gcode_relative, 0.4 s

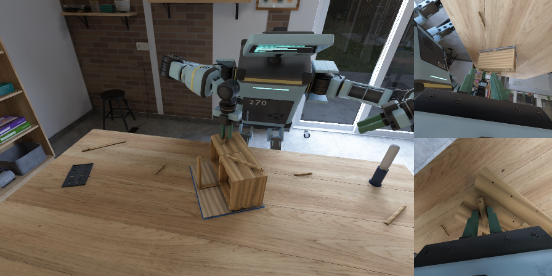R 449 -177 949, 0 0 -100, 30 95 0, 21. L 487 308 1069, -16 -75 -64, 98 -21 0, 34. Base. Camera 1274 -88 1468, -82 -18 -54, -21 98 0

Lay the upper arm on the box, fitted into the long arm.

T1 G91 G1 X0.8 Y-6.0 Z12.7
T2 G91 G1 X-11.4 Y-17.2 Z-21.1 A5.0 B-0.9 C-15.1 S37.7
